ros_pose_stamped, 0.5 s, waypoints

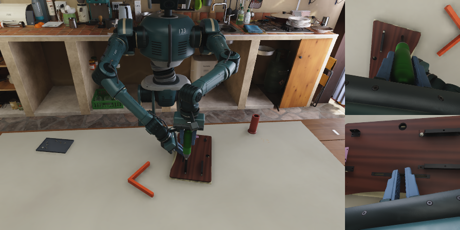R 466 40 791, 0 65 -76, 100 0 0, 12. L 583 33 956, 0 1 -100, -21 -98 -1, 33. Base. Camera 1277 -111 1543, -83 10 -55, 10 99 2
right_pose: {position: {x: 0.4661, y: 0.0403, z: 0.7907}, orientation: {x: -0.665, y: -0.662, z: -0.243, w: 0.244}}
right_gripper: {position: 0.0116}
left_pose: {position: {x: 0.5832, y: 0.0327, z: 0.9564}, orientation: {x: -0.994, y: 0.108, z: 0.001, w: 0.003}}
left_gripper: {position: 0.0326}
base: {forward: 0.0000, left: 0.0000, turn_left: 0.000}

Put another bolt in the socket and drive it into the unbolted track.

right_pose: {position: {x: 0.4660, y: 0.0404, z: 0.7907}, orientation: {x: -0.665, y: -0.663, z: -0.243, w: 0.244}}
left_pose: {position: {x: 0.5819, y: 0.0307, z: 0.9557}, orientation: {x: -0.994, y: 0.108, z: 0.000, w: 0.003}}
left_gripper: {position: 0.0001}
base: {forward: 0.0000, left: 0.0001, turn_left: 0.000}
